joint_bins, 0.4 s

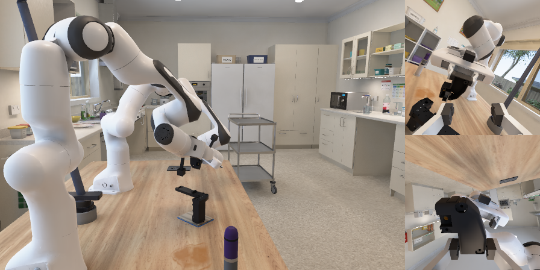R joints -3 2 49 137 138 28 36, 445 54 255, 36 83 -42, -88 45 13, 35. L joints -34 37 35 127 64 102 59, 463 147 238, -39 -85 35, -71 52 47, 52. Camera 425 -1117 524, 5 99 -16, 100 -5 0

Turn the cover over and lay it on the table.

135 122 130 129 92 107 67 87 125 125 127 130 126 131 128 166
